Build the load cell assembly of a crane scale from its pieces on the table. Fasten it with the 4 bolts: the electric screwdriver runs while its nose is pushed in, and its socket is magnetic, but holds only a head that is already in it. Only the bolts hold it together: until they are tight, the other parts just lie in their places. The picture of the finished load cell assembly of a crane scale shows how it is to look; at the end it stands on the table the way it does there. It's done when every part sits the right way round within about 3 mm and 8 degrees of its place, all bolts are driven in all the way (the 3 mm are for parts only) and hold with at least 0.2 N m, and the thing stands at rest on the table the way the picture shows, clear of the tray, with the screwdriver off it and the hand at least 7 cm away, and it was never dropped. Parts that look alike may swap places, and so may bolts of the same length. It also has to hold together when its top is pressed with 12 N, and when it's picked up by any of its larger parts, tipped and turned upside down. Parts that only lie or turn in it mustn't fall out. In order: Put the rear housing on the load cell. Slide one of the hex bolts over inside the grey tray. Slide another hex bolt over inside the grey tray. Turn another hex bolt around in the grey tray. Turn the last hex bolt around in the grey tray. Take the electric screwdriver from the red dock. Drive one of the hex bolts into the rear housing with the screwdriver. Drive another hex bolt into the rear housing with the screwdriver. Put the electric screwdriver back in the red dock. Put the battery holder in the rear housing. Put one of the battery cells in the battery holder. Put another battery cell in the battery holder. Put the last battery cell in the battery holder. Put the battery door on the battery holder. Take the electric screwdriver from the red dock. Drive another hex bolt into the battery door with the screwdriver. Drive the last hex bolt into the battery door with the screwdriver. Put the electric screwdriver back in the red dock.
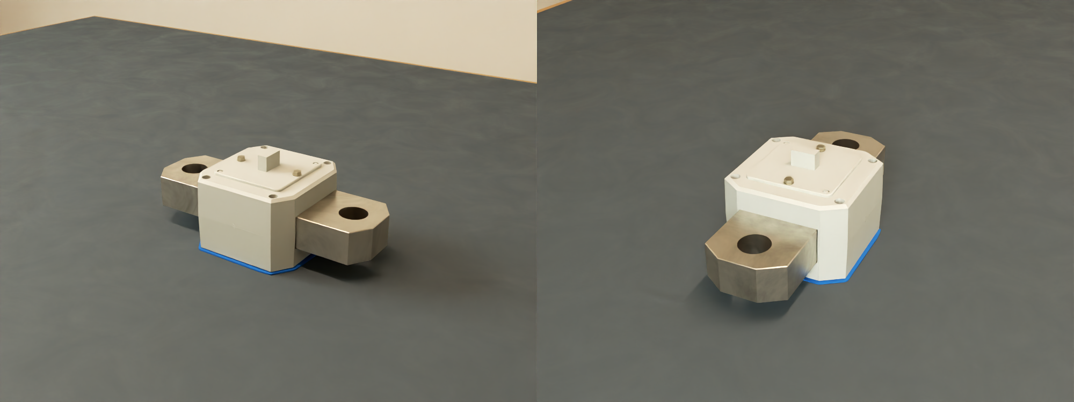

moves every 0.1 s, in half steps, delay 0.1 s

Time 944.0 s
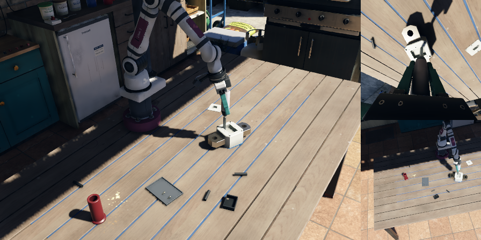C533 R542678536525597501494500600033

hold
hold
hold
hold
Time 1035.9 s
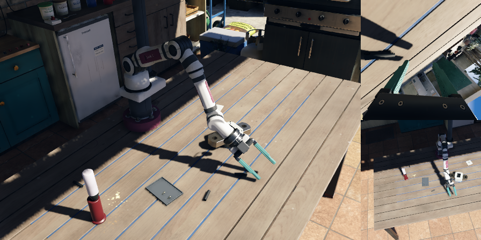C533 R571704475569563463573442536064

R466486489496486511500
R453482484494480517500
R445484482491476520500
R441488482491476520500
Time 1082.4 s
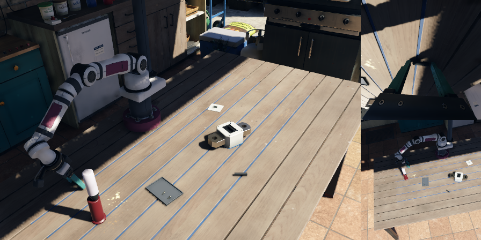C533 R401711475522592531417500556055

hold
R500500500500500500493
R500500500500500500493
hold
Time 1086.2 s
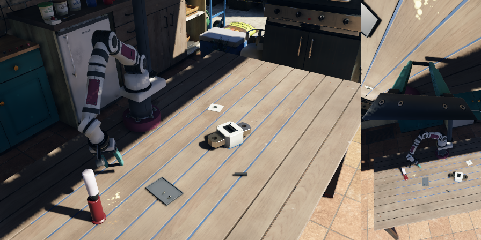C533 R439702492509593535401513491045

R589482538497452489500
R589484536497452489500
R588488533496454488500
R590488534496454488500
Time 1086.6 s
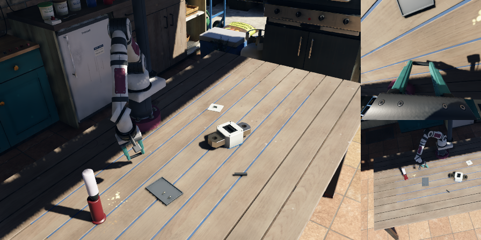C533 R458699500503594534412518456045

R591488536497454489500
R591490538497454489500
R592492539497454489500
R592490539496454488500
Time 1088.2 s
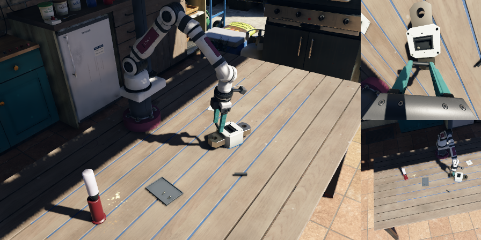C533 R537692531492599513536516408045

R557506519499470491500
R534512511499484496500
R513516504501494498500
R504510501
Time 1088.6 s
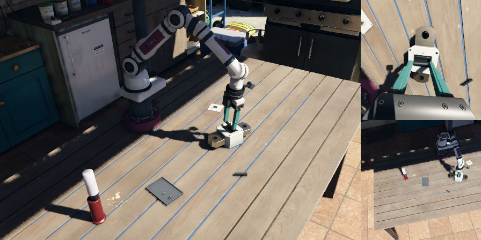C533 R545694534493599512549514414045

hold
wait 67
R499500497498500499500
R497500495498498499500
R499504497
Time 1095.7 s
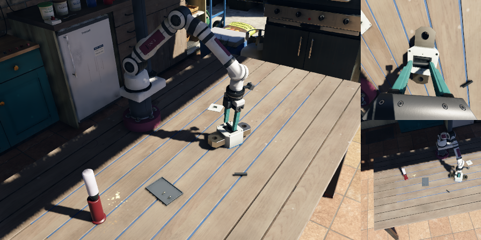C533 R545695533494599511549513414045

R498508499
hold
hold
hold
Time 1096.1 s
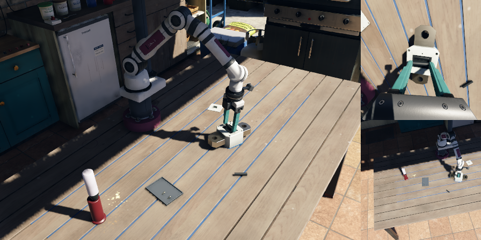C533 R545696533494599511550513414045

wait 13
R502502501
R502506501
hold
R501502496
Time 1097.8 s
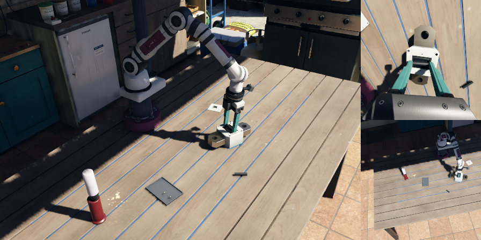C533 R545697533494599511550513414045

R502500494496502499500
R499500497493500496500
R499500497489500494500
R501500498489500494500
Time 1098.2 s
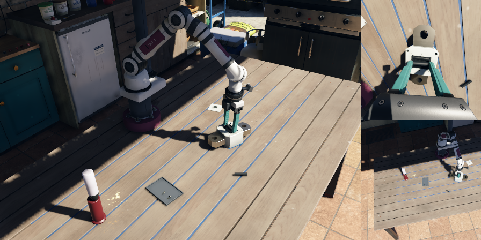C533 R545697533496600507550508413045

R503502499489500494500
R503502499489500494500
R503502499493500496500
R501502496
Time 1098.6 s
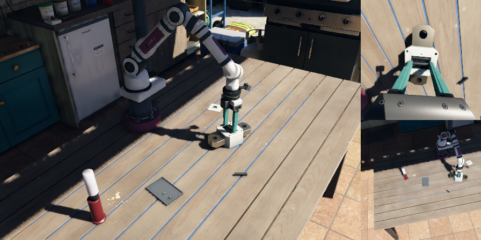C533 R545697533500600500549501413045

hold
R499500497
hold
R500500500
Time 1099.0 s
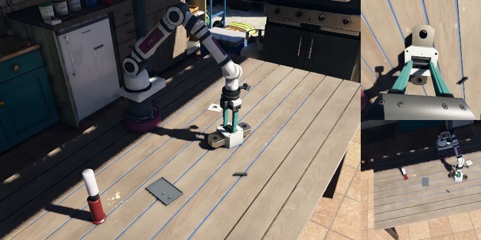C533 R545698533500600501549500413045

hold
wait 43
R502502501
hold
hold
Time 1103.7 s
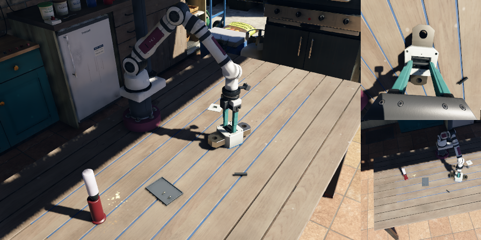C533 R545698533500600500549500413045

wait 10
R500500500500500500515
R500500500500500500507
hold
hold
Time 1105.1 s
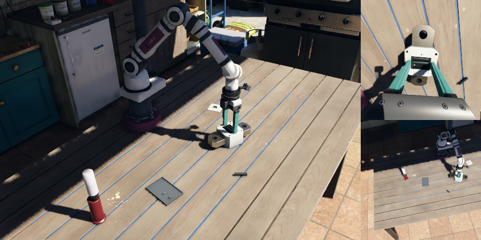C533 R545698533500600500549500413053

hold
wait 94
R501496498
R499482497
R497472489500496500500
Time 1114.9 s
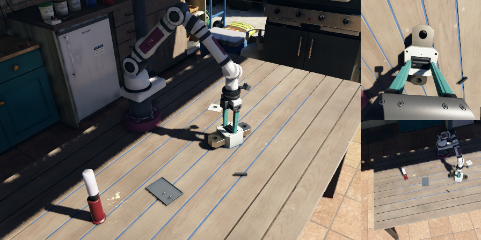C533 R545696533500600500550500413052

R499474470503484499500
R505480453505474497508
R509490442505470497500
R508498437503468497500
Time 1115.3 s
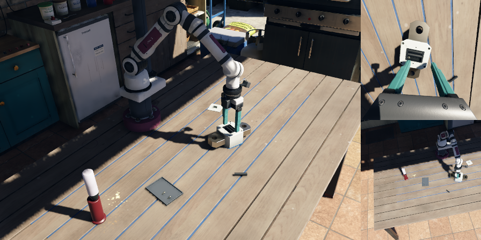C533 R546692524501600504563502423060

R506502437503466497500
R504504438503466497500
R504508438504468495500
R504514436506468496500
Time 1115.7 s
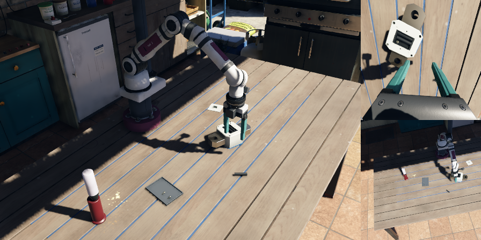C533 R547693510503600508581502441060

R502520435505466497500
R502524437503466497500
R502526437502466494500
R504528438504468495500
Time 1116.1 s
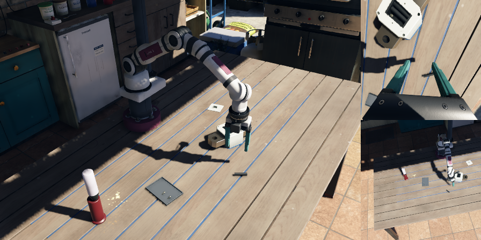C533 R547697496502599513593502464060

R504532438503468497500
R504534442503470497500
R505532453501474496500
R506528464501480496500
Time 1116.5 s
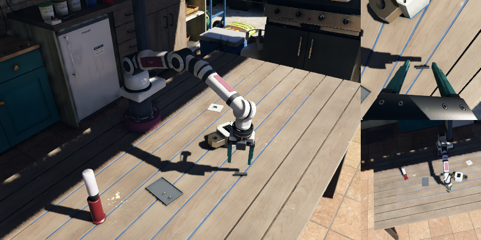C533 R548704484501599517599501485060

R506520477501486498500
R503512484
R503504492499498497500
hold
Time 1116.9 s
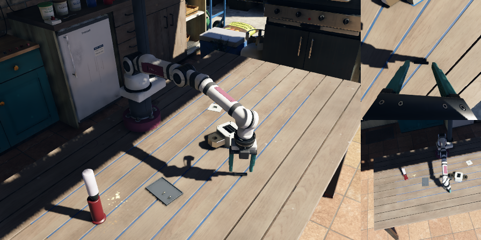C533 R549707481501598517600500492060

R501500498
hold
hold
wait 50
R500506500499498502503
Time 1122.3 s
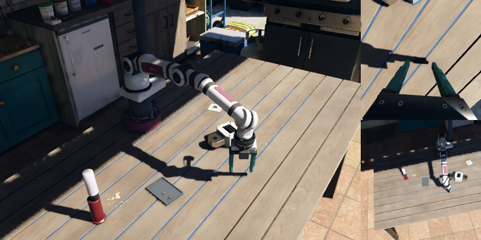C533 R549707480502599517600500492060

R502514501499496502500
R502518501500496500495
R502518501
R501514498
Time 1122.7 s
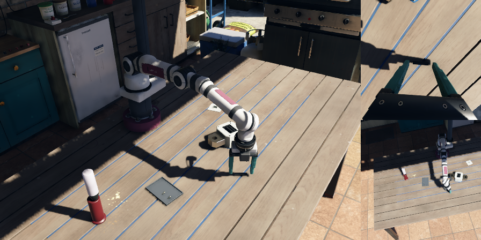C533 R549710481501599517600500494063

hold
hold
hold
hold
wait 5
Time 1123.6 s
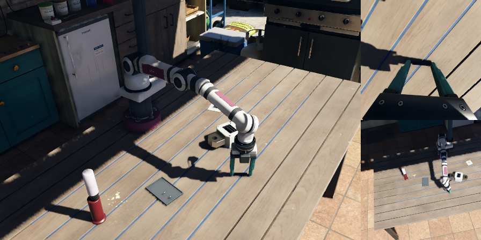C533 R549711480501599517600500494055

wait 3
R500500500500500500493
hold
hold
R500500500500500500493
hold
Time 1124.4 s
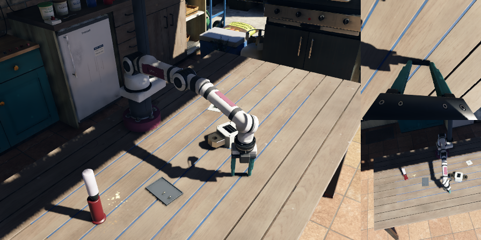C533 R549711480501599517600500494045

hold
hold
R500500500500500500493
R500500500500500500504
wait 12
R502496501
R503484499
R501478504497506503500
R496478518492516504500
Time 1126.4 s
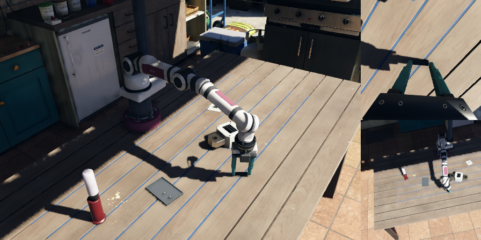C533 R549709480501599516600500494045

R493482527488522504500
R491486533485526506500
R491492533485526508500
R491498535485526508500
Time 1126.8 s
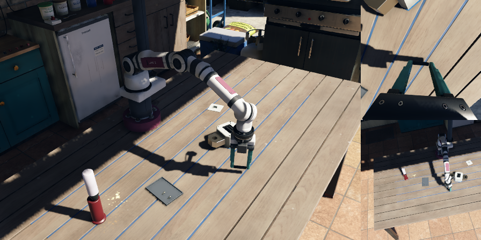C533 R548706486499600507597502476045

R489500534485528506500
R489502532485528506500
R489504532485528508500
R489508532487526508500
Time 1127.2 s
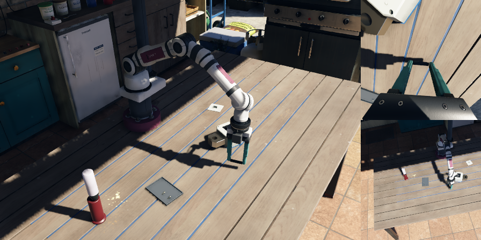C533 R546706493495600495590502456045

R490510530487524506500
R492510525490520505500
R494510517493514502500
R497512509496508501500
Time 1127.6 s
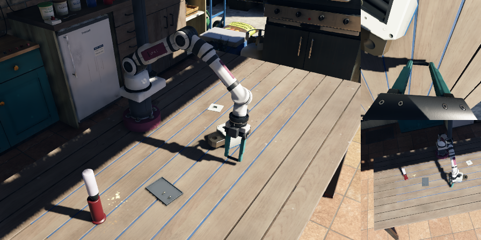C533 R544708499490599488582501442045

R501512504497504501500
hold
hold
hold
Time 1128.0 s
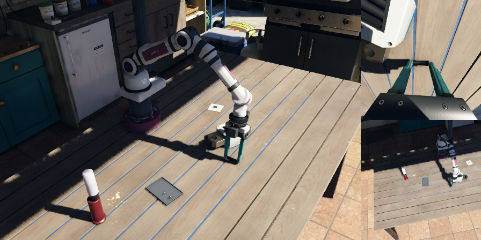C533 R544710500489598486580501440045

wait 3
R497502501
R497504501
hold
R499502502
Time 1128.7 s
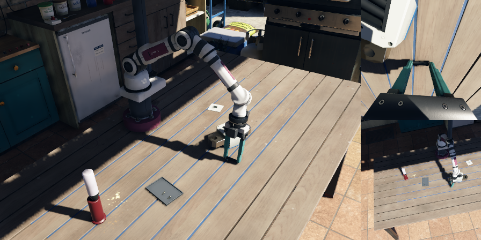C533 R543711500489598486580501440045

R499502502
R500502500
R498504499
hold
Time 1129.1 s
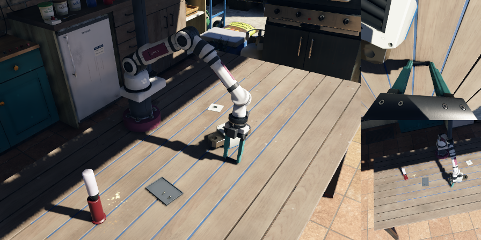C533 R543711500489598486580501440045

R500502500
R500504500
hold
R500500500
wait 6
R500500500500500500514
R500500500500500500511
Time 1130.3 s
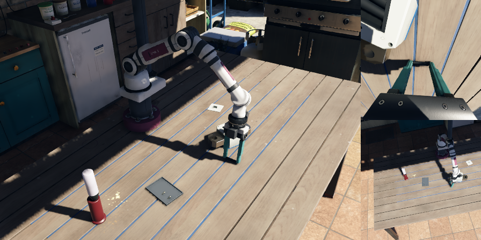C533 R543711500489598486580501440045

hold
hold
hold
hold
